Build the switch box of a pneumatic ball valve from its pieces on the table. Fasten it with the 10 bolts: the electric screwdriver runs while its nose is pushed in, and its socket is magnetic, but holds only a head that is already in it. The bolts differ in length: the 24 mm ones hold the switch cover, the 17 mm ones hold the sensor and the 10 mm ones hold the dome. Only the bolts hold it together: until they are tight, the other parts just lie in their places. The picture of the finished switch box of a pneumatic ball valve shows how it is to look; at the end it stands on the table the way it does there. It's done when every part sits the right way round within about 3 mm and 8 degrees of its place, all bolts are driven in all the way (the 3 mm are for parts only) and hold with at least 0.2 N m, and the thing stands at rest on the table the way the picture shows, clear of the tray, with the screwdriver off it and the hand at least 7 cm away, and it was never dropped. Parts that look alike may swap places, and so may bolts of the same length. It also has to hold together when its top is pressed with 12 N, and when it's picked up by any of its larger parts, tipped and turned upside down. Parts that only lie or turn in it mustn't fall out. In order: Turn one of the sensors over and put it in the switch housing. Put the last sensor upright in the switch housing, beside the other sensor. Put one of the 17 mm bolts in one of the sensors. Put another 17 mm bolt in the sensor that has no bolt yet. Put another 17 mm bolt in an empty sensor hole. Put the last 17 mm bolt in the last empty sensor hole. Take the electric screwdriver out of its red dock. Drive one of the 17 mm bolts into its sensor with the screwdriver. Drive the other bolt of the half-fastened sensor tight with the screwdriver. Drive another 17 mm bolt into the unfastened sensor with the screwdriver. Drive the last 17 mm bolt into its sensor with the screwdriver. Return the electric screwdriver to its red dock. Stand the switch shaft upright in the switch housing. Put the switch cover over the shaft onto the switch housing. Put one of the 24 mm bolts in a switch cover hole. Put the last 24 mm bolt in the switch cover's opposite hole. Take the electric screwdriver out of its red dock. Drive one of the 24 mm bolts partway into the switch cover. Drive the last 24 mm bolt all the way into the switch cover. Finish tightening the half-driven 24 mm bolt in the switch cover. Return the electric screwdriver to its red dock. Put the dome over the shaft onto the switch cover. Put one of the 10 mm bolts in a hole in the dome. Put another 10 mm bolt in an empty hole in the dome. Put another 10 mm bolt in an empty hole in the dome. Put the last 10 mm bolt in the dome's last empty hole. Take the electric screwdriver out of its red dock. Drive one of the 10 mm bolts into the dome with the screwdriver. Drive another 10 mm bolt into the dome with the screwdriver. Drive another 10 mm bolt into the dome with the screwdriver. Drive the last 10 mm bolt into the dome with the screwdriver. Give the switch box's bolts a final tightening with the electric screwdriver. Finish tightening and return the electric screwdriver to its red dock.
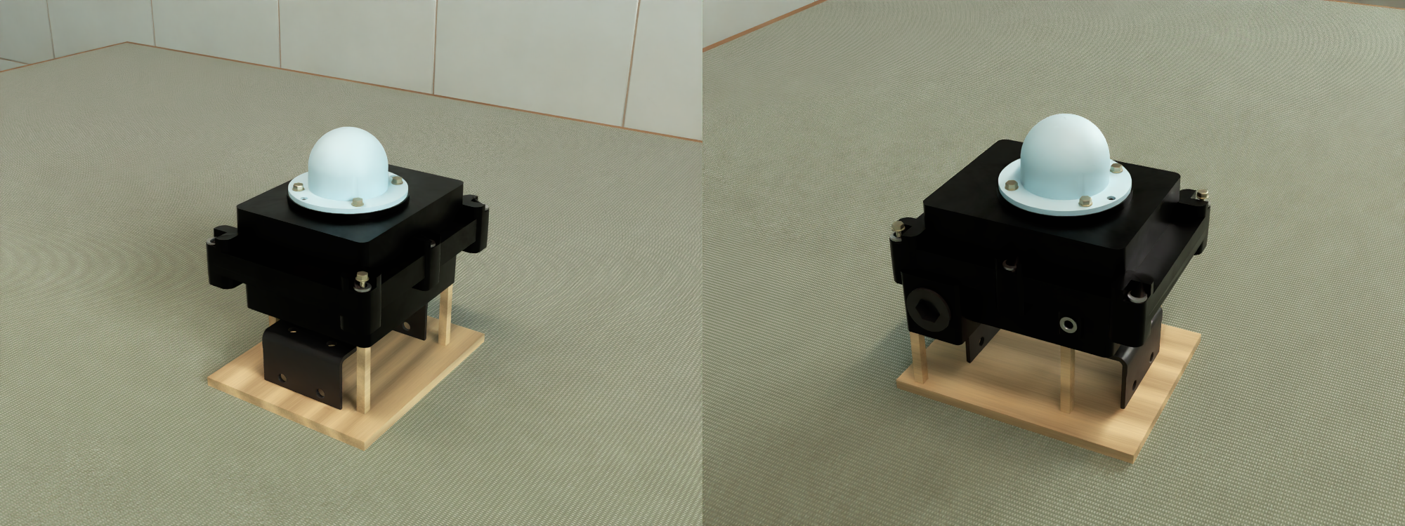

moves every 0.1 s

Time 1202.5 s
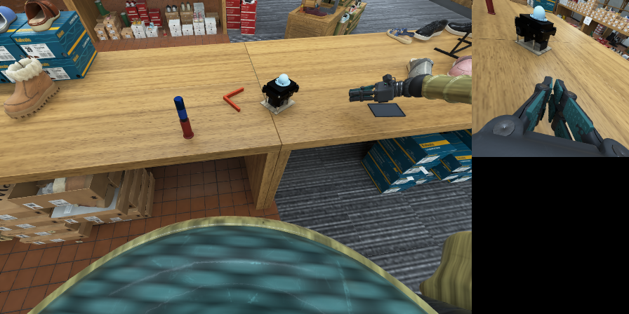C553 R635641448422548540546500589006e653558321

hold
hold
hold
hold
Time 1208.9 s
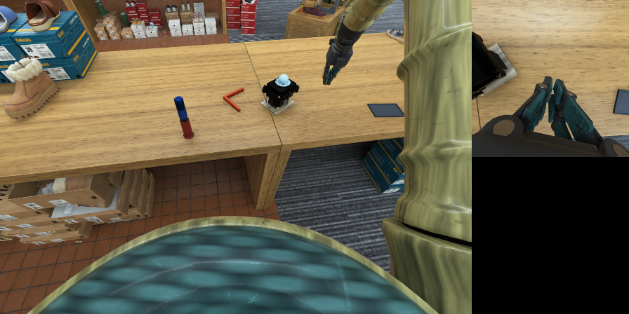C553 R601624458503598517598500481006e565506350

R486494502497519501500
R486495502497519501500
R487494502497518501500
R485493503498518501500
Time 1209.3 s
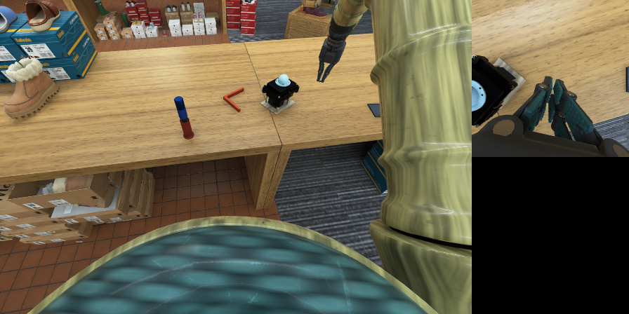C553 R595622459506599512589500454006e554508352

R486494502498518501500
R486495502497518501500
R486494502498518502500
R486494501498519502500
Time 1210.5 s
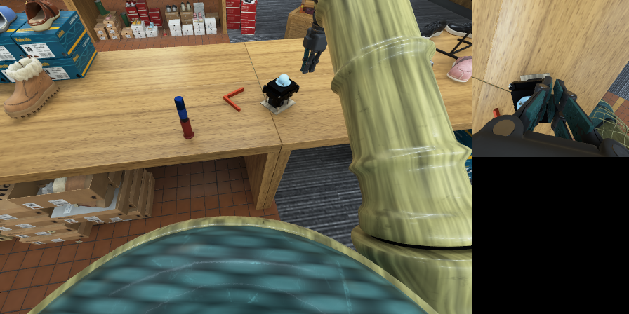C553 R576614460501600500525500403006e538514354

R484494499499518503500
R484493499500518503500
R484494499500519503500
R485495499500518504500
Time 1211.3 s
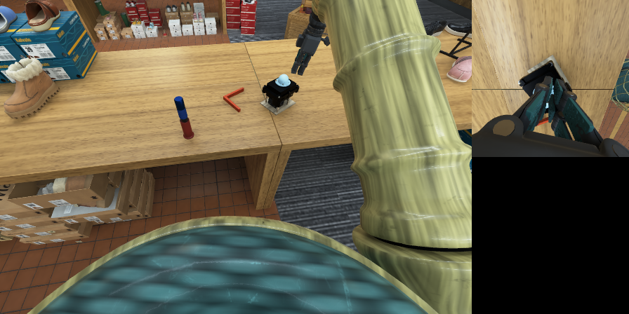C553 R567616460485599502483500401006e539512354

R499515500
R498506500
hold
hold
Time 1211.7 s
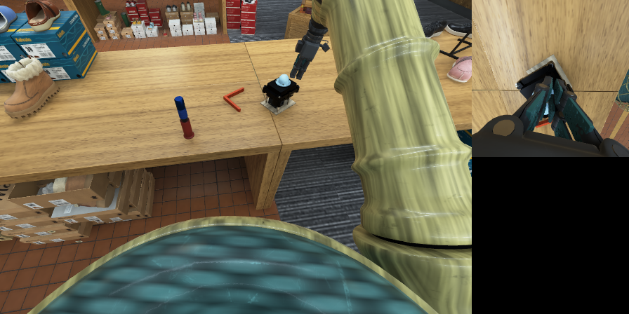C553 R567621460483599503484500401006e540514355

hold
hold
hold
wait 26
R500500500
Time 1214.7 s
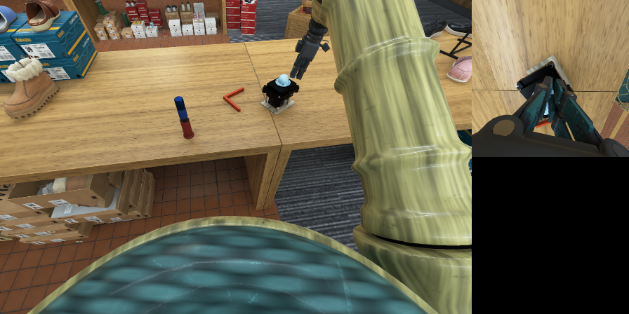C553 R567621460483599503484500401006e540514355

R500504500
R500509501
R500511501
R500510500
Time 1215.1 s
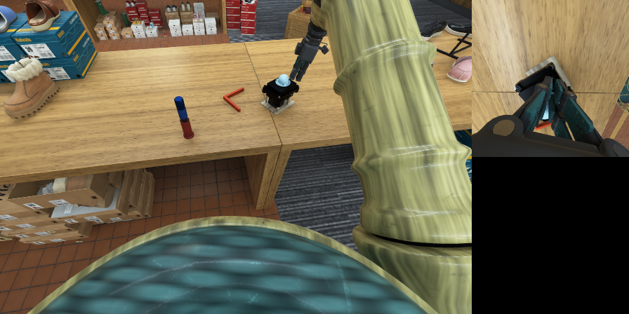C553 R567624460483599503484500401006e541516355

R500506499
hold
R500500500
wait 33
R499500500
R499501500
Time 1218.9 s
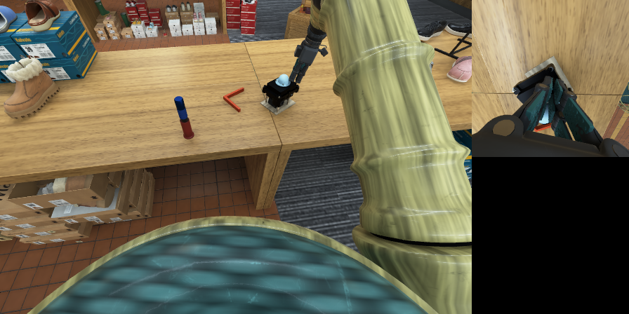C553 R567626460483599503484500401006e541517356

R499502500
hold
R500501499
hold
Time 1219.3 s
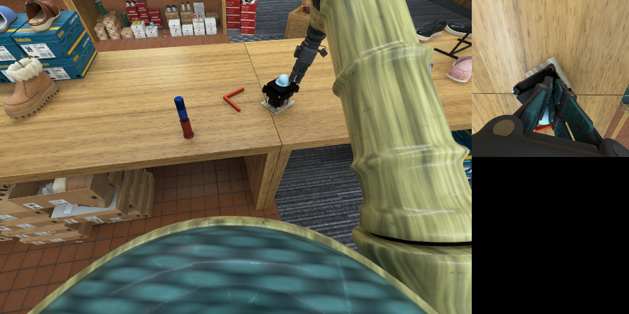C553 R567626460483599503484500401006e541517356

R500501499
R500501500
R500502500
R500502500
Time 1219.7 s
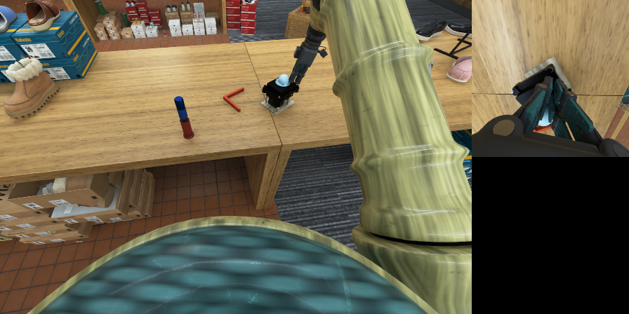C553 R567627460483599503484500401006e541517356

R500502500
hold
hold
hold
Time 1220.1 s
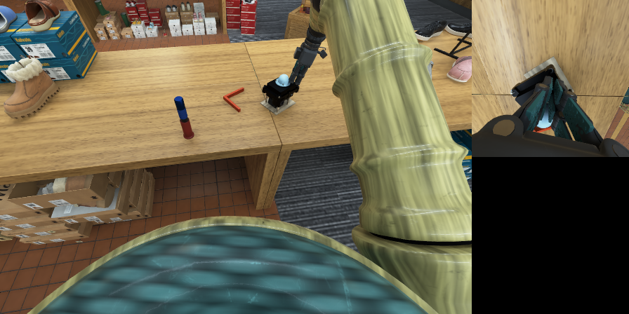C553 R567628460483599503484500401006e541518356

hold
R500500500500500500504
hold
hold
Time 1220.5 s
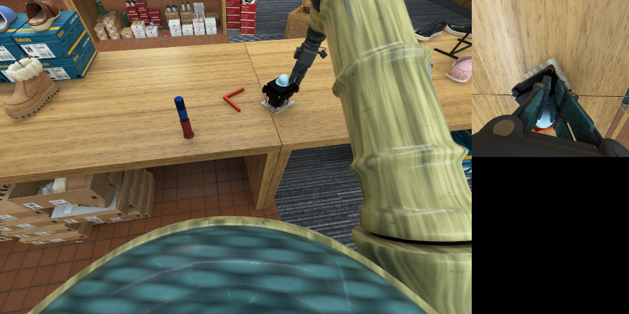C553 R567628460483599503484500401010e541518356

hold
R501497499
R503491499
R505486498
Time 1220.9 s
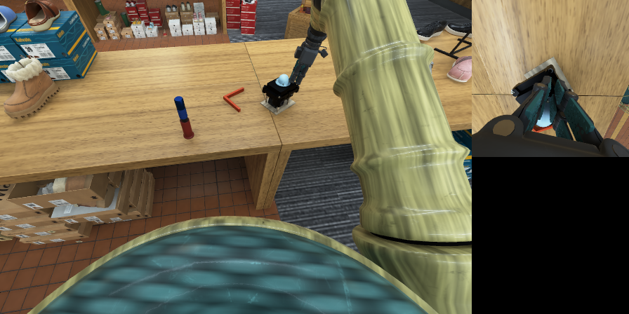C553 R567626460483599503484500401010e541517356

R506486498
R506489499
R503493500
hold
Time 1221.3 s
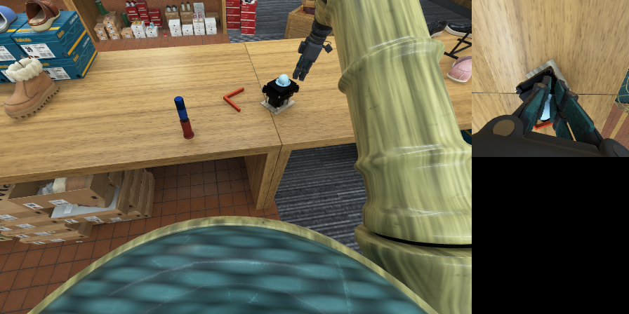C553 R570622459483599503484500401010e542514355

hold
hold
hold
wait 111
R500498500500500500540
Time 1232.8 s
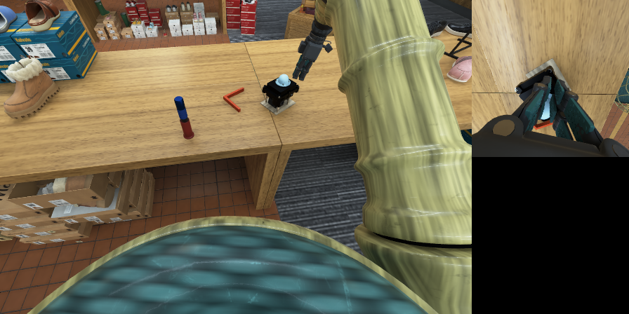C553 R569622459483599503484500401010e542514355

R500491500500500500540
R500481500500500500540
R499468499500500500517
R499458499
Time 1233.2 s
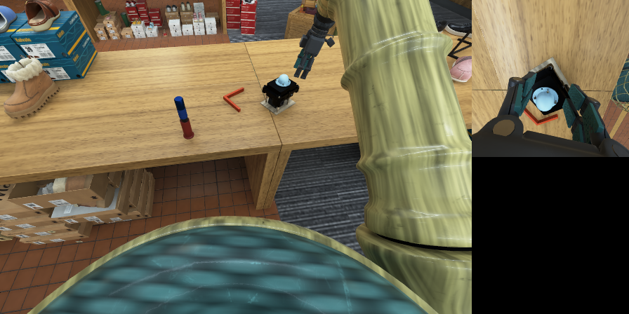C553 R569616459483599503484500401062e542510353

R500452499
R500452500
R500456501
R500465501
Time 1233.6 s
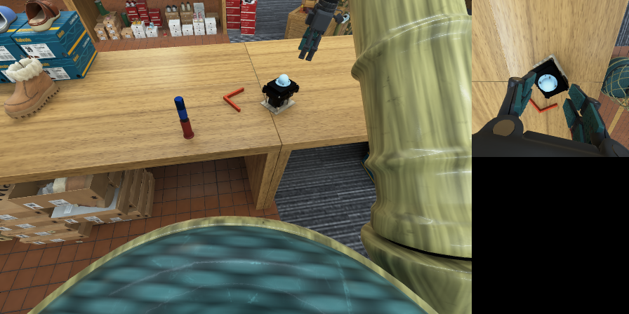C553 R569594459483599503484500401062e542502348

R500477501
R500487501
R500494500
hold
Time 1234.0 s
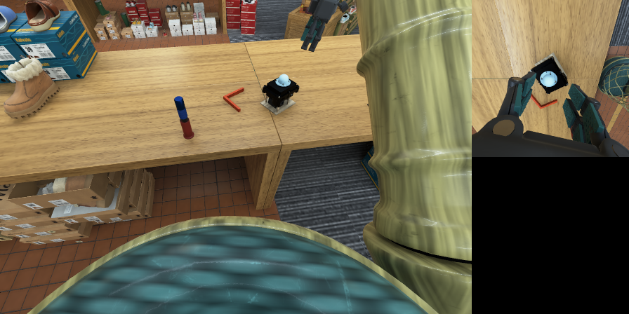C553 R570587460483599503484500401062e543500347

hold
R499500500
hold
R498500499
R496502498499500500500
R492504497498500500500
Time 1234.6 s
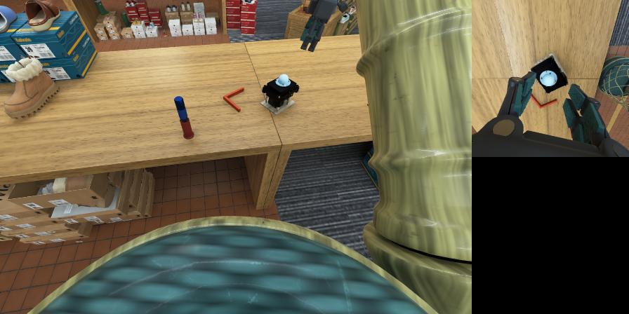C553 R569587459483599502484500401062e542500347

R488507495497499500500e500501500
R484509493496498501500e502499499
R480509490495498501500e502498499
R475511488495498500500e501497498
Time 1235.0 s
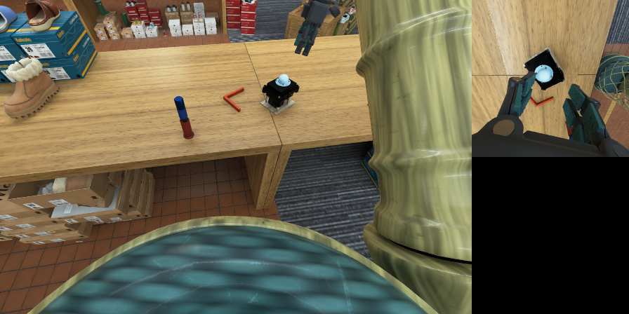C553 R562591456482598496486494401062e542500347

R469512487494497500500e502497498
R466511485493496500500e502497498
R463510483493496500500e502496498
R460510482493495500500e503496497
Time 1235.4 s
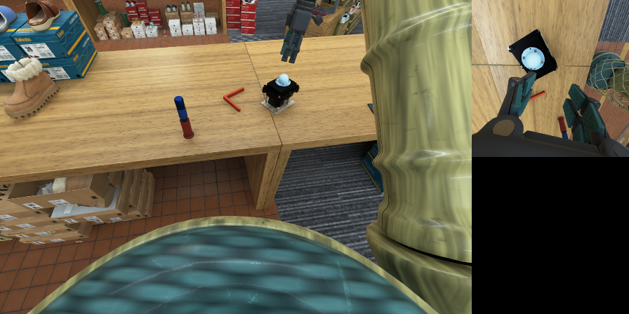C553 R548596450483598486491485402062e543498345

R456507481494494500500e503495497
R453505479494494499500e503495497
R450504478494494498500e502496497
R447503478495495498500e502498499
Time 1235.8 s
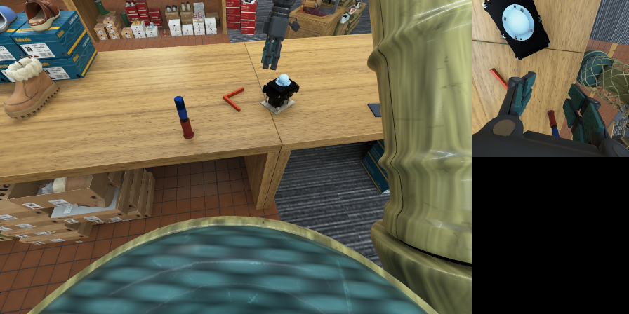C553 R528599441487596476499476403062e543496344

R446501478496496497500e501498499
R446498478497496496500e501499499
R445494478498495496500e502499500
R445492477499496497500e502498500
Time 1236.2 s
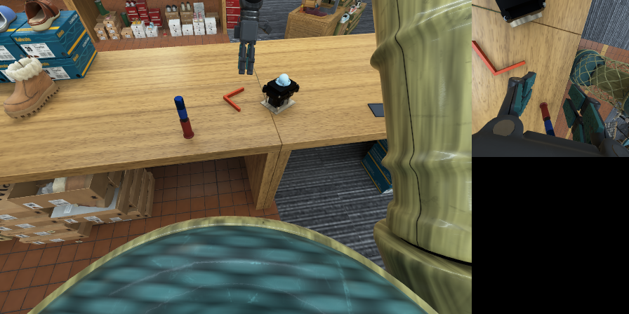C553 R504598432495596472504472404062e543495343

R446488478501496497500e502497499
R449484478503496498500e502498498
R451481479504496498500e503498498
R452479479505497498500e503498498
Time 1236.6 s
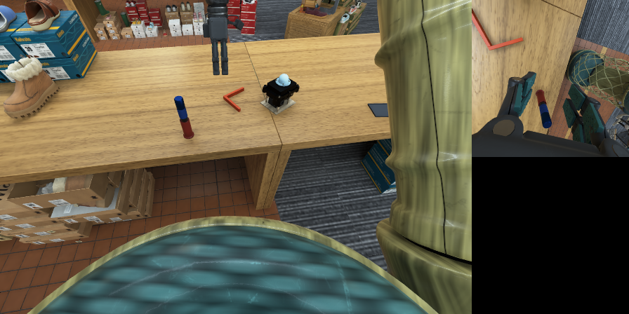C553 R484593423500597474508474404062e544494342

R455476481506497499500e502497498
R458475481506497500500e502497498
R461474482506498500500e503497499
R465474483506498501500e503498499
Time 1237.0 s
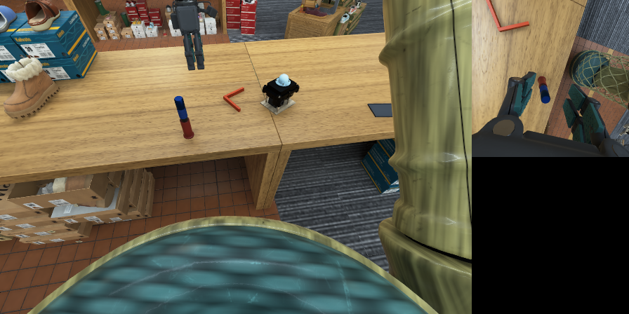C553 R463581414504599485512485402062e544492341

R469475485506498501500e503498498
R473476486506499501500e503498498
R476478487506500502500e503497498
R480481489505499502500e503498499
